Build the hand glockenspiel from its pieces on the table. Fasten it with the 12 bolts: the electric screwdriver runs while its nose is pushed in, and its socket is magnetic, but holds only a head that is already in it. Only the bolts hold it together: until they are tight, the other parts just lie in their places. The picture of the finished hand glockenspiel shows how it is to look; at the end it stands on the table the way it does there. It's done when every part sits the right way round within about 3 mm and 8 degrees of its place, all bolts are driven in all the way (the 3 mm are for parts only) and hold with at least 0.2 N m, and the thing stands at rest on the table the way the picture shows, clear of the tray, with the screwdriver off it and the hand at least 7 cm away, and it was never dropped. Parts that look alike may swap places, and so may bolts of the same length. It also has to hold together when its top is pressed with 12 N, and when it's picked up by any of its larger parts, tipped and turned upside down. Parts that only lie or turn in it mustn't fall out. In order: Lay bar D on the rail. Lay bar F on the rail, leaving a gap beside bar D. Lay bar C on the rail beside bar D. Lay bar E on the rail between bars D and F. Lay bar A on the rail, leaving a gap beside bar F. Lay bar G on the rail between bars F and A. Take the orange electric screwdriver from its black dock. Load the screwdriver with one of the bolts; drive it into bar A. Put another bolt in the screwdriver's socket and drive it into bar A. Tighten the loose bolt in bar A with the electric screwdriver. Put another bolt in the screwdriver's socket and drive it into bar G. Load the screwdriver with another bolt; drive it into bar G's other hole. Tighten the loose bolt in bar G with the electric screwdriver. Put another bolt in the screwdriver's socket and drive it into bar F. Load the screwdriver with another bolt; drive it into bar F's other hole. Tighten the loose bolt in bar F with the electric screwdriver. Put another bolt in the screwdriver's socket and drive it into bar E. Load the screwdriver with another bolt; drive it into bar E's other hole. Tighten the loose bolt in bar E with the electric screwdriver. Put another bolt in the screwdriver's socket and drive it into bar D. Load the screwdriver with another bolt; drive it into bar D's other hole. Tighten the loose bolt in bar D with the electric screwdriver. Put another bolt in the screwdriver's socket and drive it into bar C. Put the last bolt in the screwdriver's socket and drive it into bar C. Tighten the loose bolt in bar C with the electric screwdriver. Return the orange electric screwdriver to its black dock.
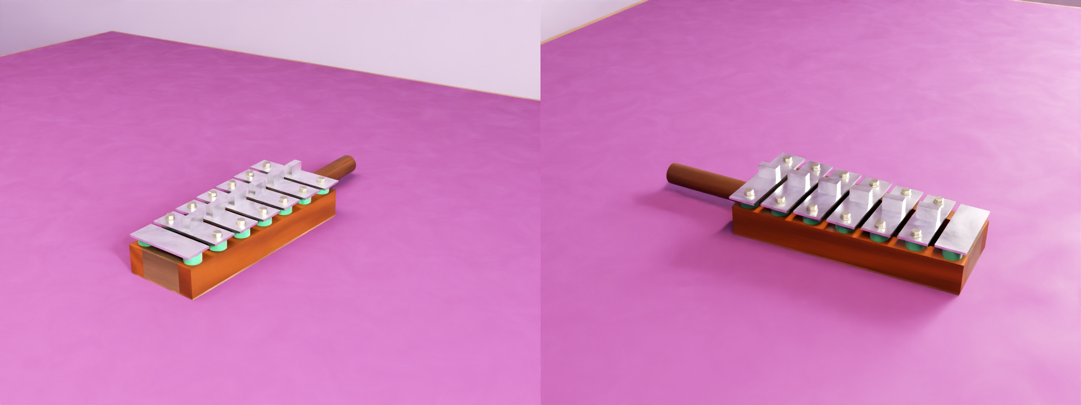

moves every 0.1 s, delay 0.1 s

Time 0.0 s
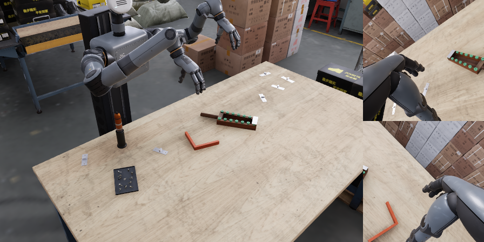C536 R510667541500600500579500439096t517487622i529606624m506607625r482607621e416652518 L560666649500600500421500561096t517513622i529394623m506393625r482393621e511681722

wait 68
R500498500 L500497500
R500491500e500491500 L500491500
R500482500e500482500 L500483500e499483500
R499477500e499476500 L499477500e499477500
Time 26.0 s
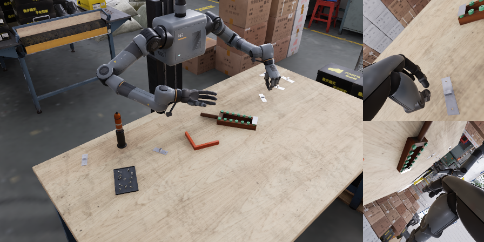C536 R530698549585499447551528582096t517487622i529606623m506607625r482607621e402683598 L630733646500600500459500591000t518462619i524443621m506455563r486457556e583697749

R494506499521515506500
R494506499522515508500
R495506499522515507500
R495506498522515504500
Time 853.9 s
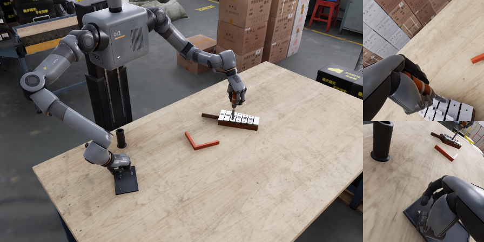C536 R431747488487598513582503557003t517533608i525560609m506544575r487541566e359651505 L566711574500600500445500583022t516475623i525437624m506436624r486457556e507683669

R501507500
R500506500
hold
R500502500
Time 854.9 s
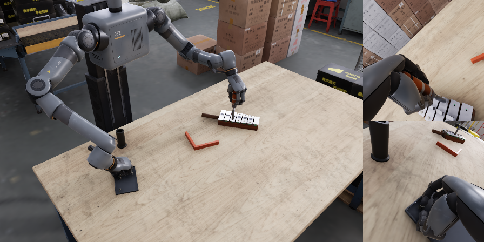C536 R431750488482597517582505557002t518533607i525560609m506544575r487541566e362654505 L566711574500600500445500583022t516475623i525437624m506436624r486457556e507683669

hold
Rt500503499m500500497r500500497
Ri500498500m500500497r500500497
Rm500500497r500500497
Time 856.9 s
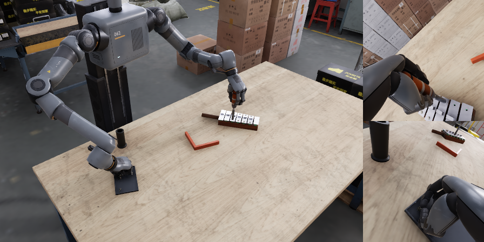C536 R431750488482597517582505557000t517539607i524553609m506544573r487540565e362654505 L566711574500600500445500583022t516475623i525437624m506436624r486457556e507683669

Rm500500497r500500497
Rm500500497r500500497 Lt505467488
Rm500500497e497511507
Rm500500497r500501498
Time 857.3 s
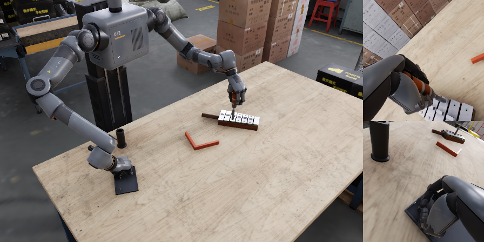C536 R431750488482597516582505557000t517540607i524553609m506544569r487540561e361655506 L566711574500600500445500583022t517475623i525437624m506436624r486457556e507683669

Rr500501498
hold
hold
hold
hold
Rt501503499
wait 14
Lt504467488
hold
Ri500495497
hold
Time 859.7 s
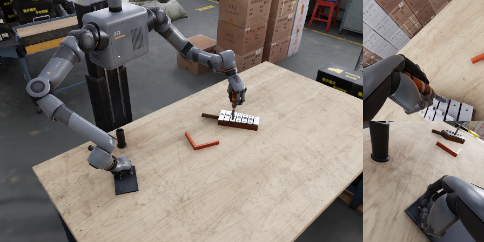C536 R431750488482597517582505557000t517540607i524553609m506544567r487541559e361656506 L566711574500600500445500583022t517475623i525437624m506436624r486457556e507683669

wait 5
L500501500m500517493
R500500500 L504501499501500504500
L510501497503500509500
R500499500 L515502495504500513500
L517503495505500514500
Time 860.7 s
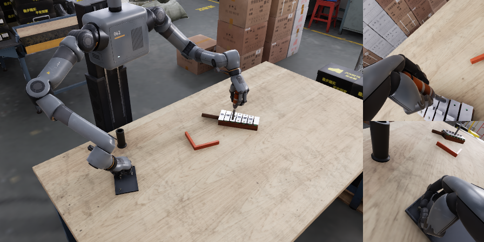C536 R431749488482597517582505557000t517540607i524553609m506544567r487541559e361656506 L569712573488599504445490583021t517475623i525437624m506437625r486457556e512680664

R501498500 L517504495505500515500i499515495
R501495499 L517505495505500515500
R502489499 L517505495504500515500
R503483500501501501500m500500499 L516505495504500514500
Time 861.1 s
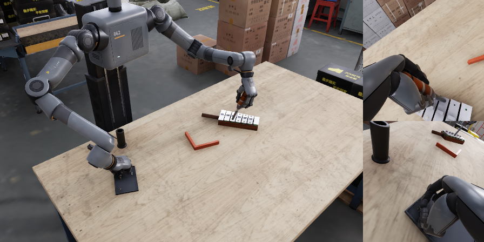C536 R431747488482597516582505557000t517540607i524553609m506544567r487541559e360655506 L576713572466593511450472582021t517475624i525437624m506437625r486457556e521674651

R510480502503505505500 L513504496504500511500
R519478504505511510500 L509502497503500508500t503466487
R528476507508515513500 L505499498501500504500
R533475508511519515500 L502496500
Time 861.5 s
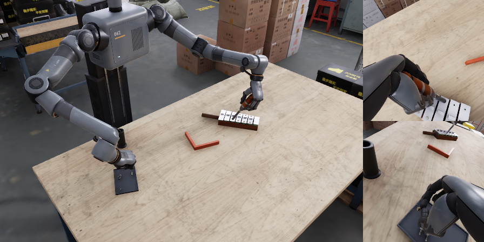C536 R439737490473593527588512545000t517540607i524553609m506544566r487541559e363652503 L579714570453587515454462581021t516475623i525437624m506437625r486457556e525668642

R536474508514521516500 L499492501499500498500m500517492
R537474508516521515500 L496489502499499495500
R537477508517521512500 L494487501499500495500
R536481509518521510500 L495485499
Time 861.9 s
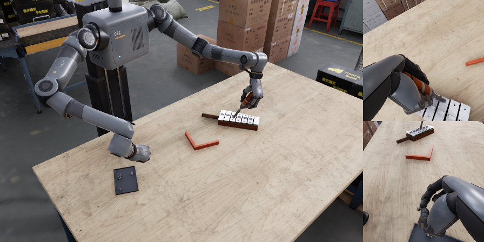C536 R455726494467576556595525520000t517540607i524553609m506544566r487541559e375655500 L578710571458590513452466581021t516475623i525437624m506437625r486457556e524669646

R535486509519521509500 L490484493499501498500
R535491508520522509500 L481485486499503497500
R534497509521522508500e520511501 L472487481499505496500
R533502510521521506500 L466487476498506495500
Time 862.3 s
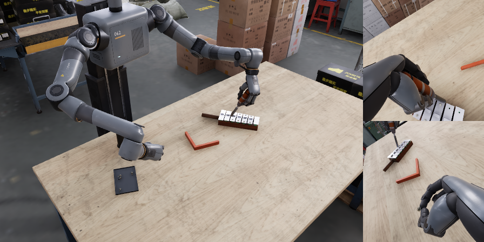C536 R471721499482550585593536499000t517540607i524552609m506544566r487541559e384659500 L571704565463592514454469583021t516475623i525437624m506437625r486457556e523671647

R532507510521521505500 L461487473497507494500
R533511509521522504500 L459487472497507494500
R533515510521522502500 L458487473497507494500
R532516511520521499500 L459486473497507494500
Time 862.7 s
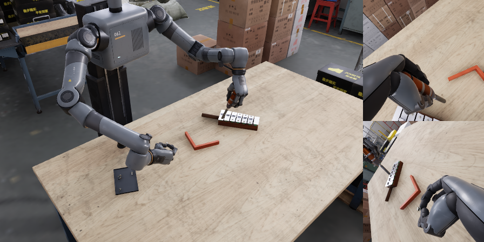C536 R487724504509519598588545483000t517540607i524552609m506544566r487541559e392668505 L554699553473596513461477589021t516475623i525437624m506437625r486457556e519675645

R530515512518520497500 L459486473497507494500
R527513513516518496500 L458486473496507494500
R522508516512513496500 L459486473496507494500
R517502519507509498500 L460486473496507495500
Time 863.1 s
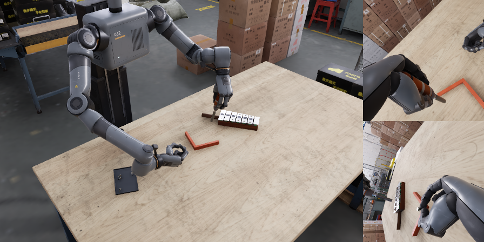C536 R500728510533494594584547473000t517540607i524552609m506544566r487541559e396678513 L536693541484598510469485594021t516475623i525437624m506437625r486457556e517677640

R512498519503505499500e494504504 L460486473496507495500
R508497516 L459487473496507494500
R504497510 L459487474496507495500
R501499505 L461487474495507495500t505467488
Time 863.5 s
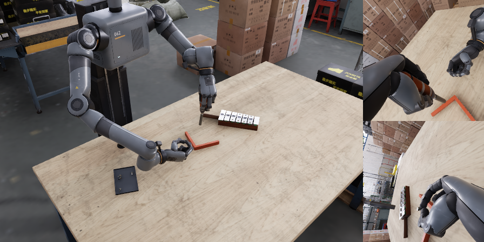C536 R504727516537491592583547471000t517540607i524552609m506544566r487541559e394679514 L519688529493600506478493597021t516475623i525437624m506437625r486457556e515677631

L465490476495506495500
L469493479496505496500
L479500486498504498500
L490508494499502499500
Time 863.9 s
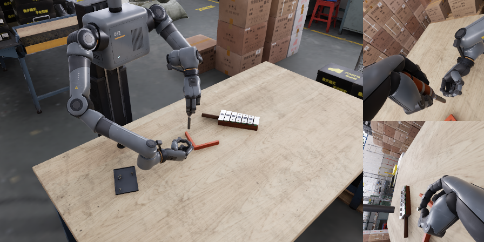C536 R504727517538492592583547470000t517540607i524552609m506544566r487541559e394679514 L506685519500600501485499599021t517475623i525437624m506437625r486457556e512676624

L497510499
hold
hold
hold
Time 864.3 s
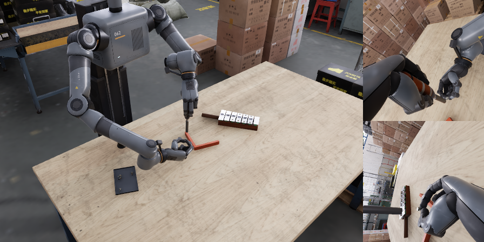C536 R504727517538492592583547470000t517540607i524552609m506544566r487541559e394679514 L505688519500600500486500599021t517475623i525437624m506437625r486457556e511677624

hold
hold
hold
hold
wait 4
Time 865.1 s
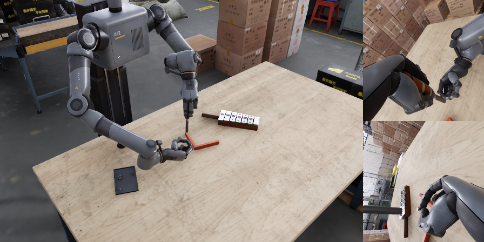C536 R504727517537492592583547470000t517540607i524552609m506544566r487541559e394679514 L505688519500600500486500599021t517475623i525437624m506437625r486457556e512677624

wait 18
L499502497
L497506494500500499500
L496509492501500499500
L496510492
L498510495
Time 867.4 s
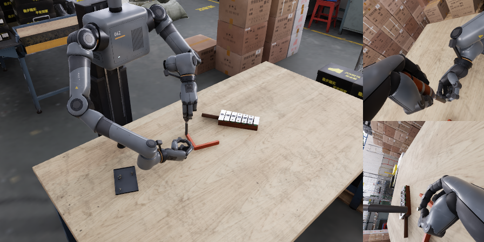C536 R504727517537492592583547470000t517540607i524552609m506544566r487541559e394679514 L504691516500600501486499599021t517475623i525437624m506437625r486457556e510677622

L499508498
R500499501 L500505500
L500503500
L500502500
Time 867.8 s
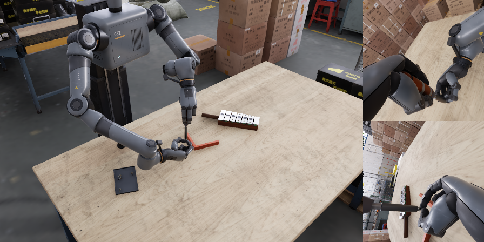C536 R504727517537492592583547470000t517540607i524552609m506544566r487541559e394679514 L504695515500600501486499599021t517475623i525437624m506437625r486457556e510678623

L501501499
L501500500
L501499502500500499500
L499499503
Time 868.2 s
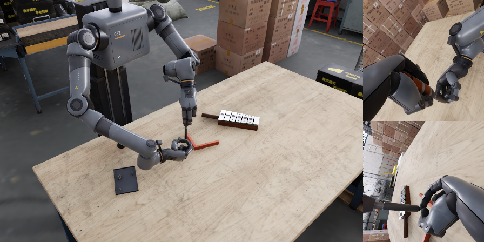C536 R504727517538492592583547470000t517540607i524552609m506544566r487541559e394679514 L504695515500600501486499599021t517475623i525437624m506437625r486457556e510678623

L497499502
hold
L498500499
L499500498
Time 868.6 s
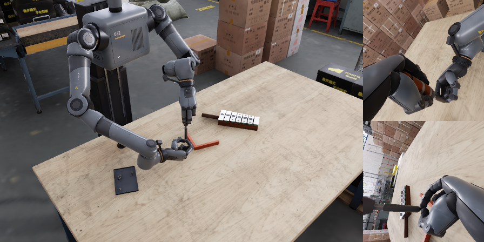C536 R504727517537492592583547470000t517540607i524552609m506544566r487541559e394679514 L504695516501600501486499599021t517475623i525437624m506437625r486457556e510678623

L500499497
L501499498
L502499500
L502499502
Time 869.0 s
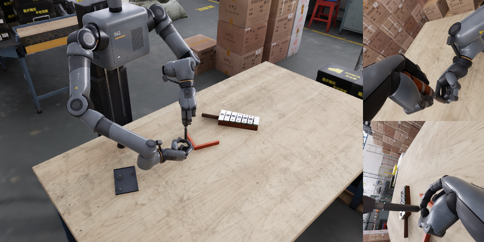C536 R504727517538492592583547470000t517540607i524552609m506544566r487541559e394679514 L504695515501600502486498599021t517475623i525437624m506437625r486457556e510678622

L500499503500501500500
L499500502500507500500
Rt502503498 L499500500500515500500
L499499500500523500500
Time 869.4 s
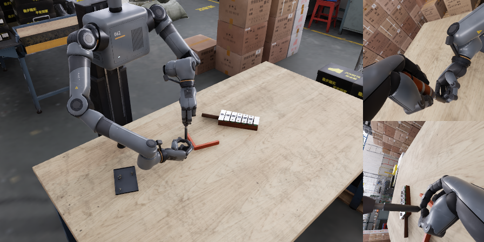C536 R504727517537492592583547470000t517540607i524552609m506544566r487541559e394679514 L504695515501600502494498600021t517475623i525437624m506437625r486457556e511677623

L500499501500529500500
Rt502503499 L500500501499531500500
L500500501499531500500
L500499501500530501500
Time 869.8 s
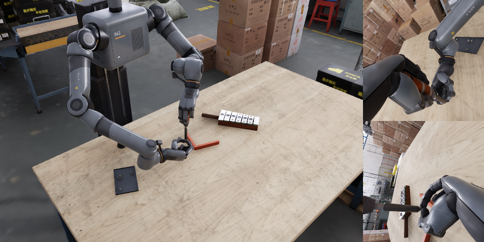C536 R504727517538492592583547470000t517540607i524552609m506544566r487541559e394679514 L504695515502600501536499593021t517475623i525437624m506437625r486457556e516672622

L500499501500526501500
L500499500500507500500
L500500500500485500500
L500500500500471500500m500518491
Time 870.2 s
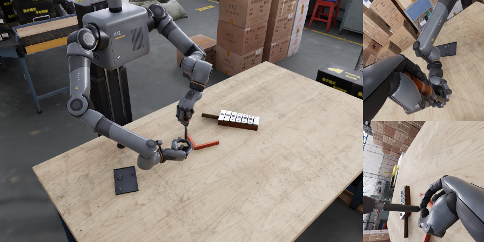C536 R504727517538491592583547470000t517540607i524552609m506544566r487541559e394679514 L504695515502600501555499584021t517475623i525437624m506437625r486457556e517670621

L500499500500465500500
L499499500500464499500
L499500500500464499500
L500500499500465500500
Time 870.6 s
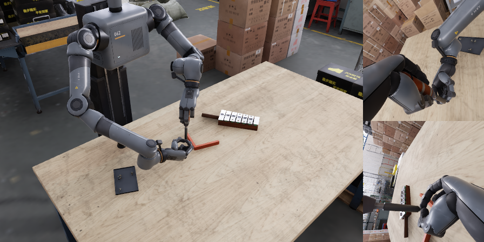C536 R504727517537492592583547470000t517539607i524552609m506544566r487541559e394679514 L504695515501600502506498600021t517475623i525437624m506437625r486457556e513676623

L500500500500468500500
L499499500500475499500
L500499500500483499500t503467488i499514495
L500499500500497499500
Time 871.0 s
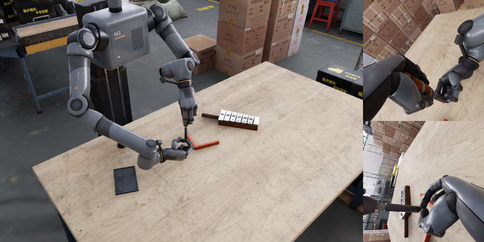C536 R504727517537491592583546470000t518539607i524552609m506544566r487541559e394679514 L504696515500600502464499593021t517475623i525437624m506437625r486457556e508679621

L500499500500510500500
L501499501500514500500
L501500502500514500500
L499500501500511500500
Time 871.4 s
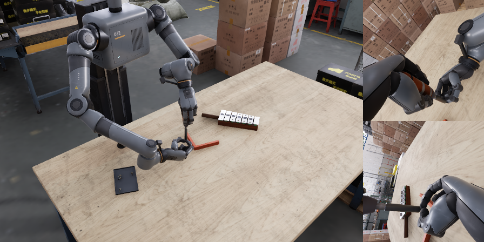C536 R504727517538492592583547470000t518539607i524552609m506544566r487541559e394679514 L504696515501600502476498597021t517475623i525437624m506437625r486457556e510678623

L498500501500508500500
L498500500500505500500
L499500499
L500499499t504467488
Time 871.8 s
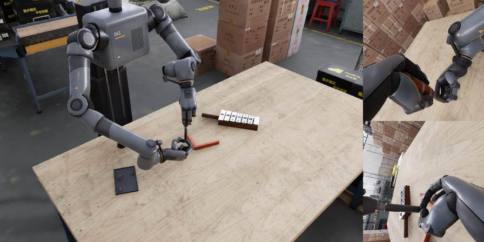C536 R504727517538492592583547470000t517539607i524552609m506544566r487541559e394679514 L504696515501600502486499599021t516475623i525437624m506437625r486457556e511677623

hold
L501500500
L500500501
hold
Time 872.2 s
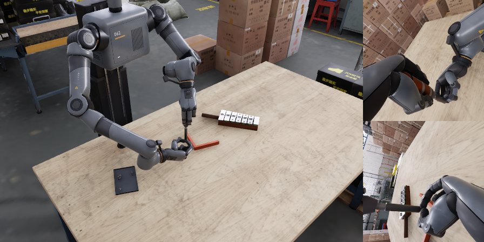C536 R504727517538492592583547470000t517539607i524552609m506544566r487541559e394679514 L504696515501600502486498599021t516475623i525437624m506437625r486457556e511677623

hold
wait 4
Le477517495
hold
hold
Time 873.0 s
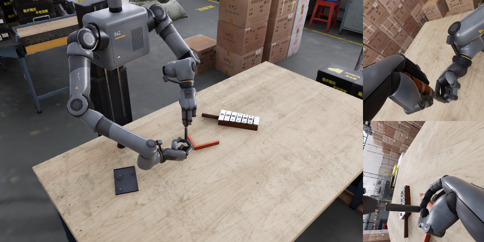C536 R504727517537492592583547470000t517539607i524552609m506544566r487541559e394679514 L504696515500600502486498599021t516475623i525437624m506437625r486457556e505682622

L500499500
hold
hold
hold
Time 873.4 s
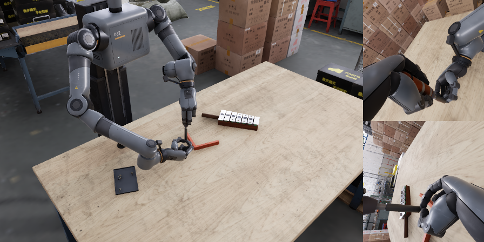C536 R504727517538492592583547470000t517539607i524552609m506544566r487541559e394679514 L504696515501600502486498599021t516475623i525437624m506437625r486457556e505682621

hold
hold
hold
hold
hold
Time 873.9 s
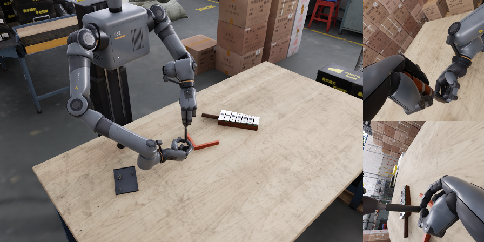C536 R504727517537492592583547470000t517539607i524552609m506544566r487541559e394679514 L504696515501600502486498599021t516475623i525437624m506437625r486457556e505682621

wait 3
R500501500i500496498r500501499
R499502500
R499503500i500497498
R499505500m500500501r500500501
R499506499t501503498r500499501
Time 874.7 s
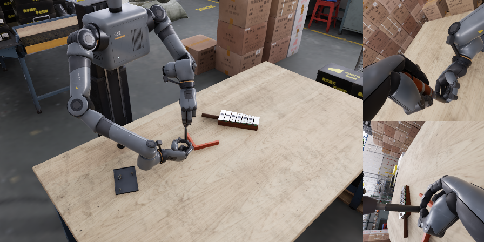C536 R504728517537491592583546470000t518539608i524552609m506544566r487542558e394679514 L504696515501600502486498599021t516475623i525437624m506437625r486457556e505682622

R498505498
R498503495t500502499m500500501r500499501
R498503494i500498499m500500501 Lt505467488
R498502496m500500501r500500501
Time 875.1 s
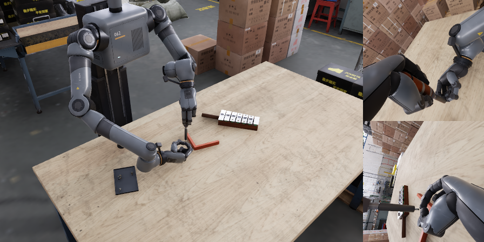C536 R503730515537492592583547470000t518540607i524551608m506544567r487541560e396680515 L504696515501600502486499599021t516475623i525437624m506437625r486457556e505682621

Rm500500501
Rr500500501
hold
Lt503467488
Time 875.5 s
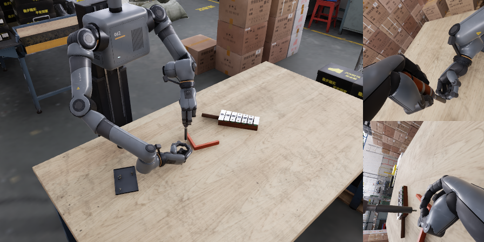C536 R503731514537492592583547470000t518540607i524551608m506544568r487541561e396680515 L504696515501600502486498599021t517475624i525437624m506437625r486457556e505682621

hold
hold
hold
hold
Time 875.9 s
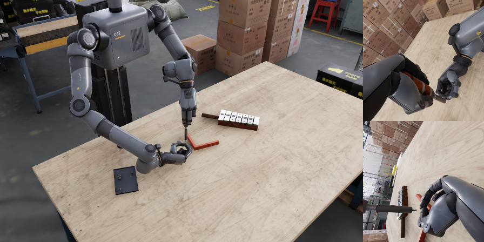C536 R503731514537492592583547470000t518540607i524551608m506544568r487541561e396680515 L504696515501600502486498599021t517475623i525437624m506437625r486457556e505682621

hold
hold
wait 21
R499500498i500499500m500500501 L500497501
R497500492t500499500i500501500m500500502r500500502 L500491501
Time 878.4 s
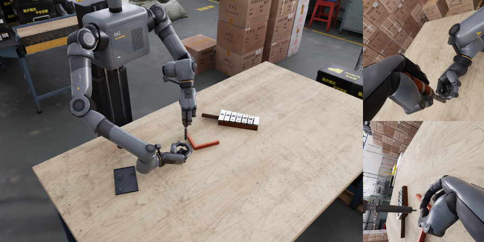C536 R503731514538492592583547470000t518540607i524551608m506544568r487541561e396680515 L504696515501600502486498599021t517475623i525437624m506437625r486457556e505682621

R494500485499500501500t499497500i500504500m500500505r500499504 L503487504500499500500
R491498476495500502500t500493501i501509501m500500506r500499505 L512489513500496500500
R488495467489500505500 L521493523500493500500
R486490460482500508500t500495500r500500502e485475478 L528499532500492500500
